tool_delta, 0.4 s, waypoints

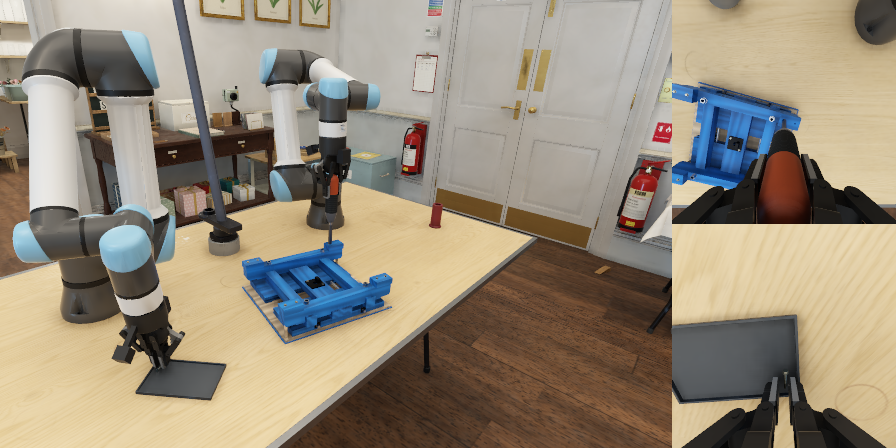R -339 589 686, 2 99 17, -99 0 16, 10. L 2 361 1142, 2 100 -1, 68 0 74, 36. Camera 624, 1 38 92, 100 -4 0

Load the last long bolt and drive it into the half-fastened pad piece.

R499494503499500496500 L500500504500500500465
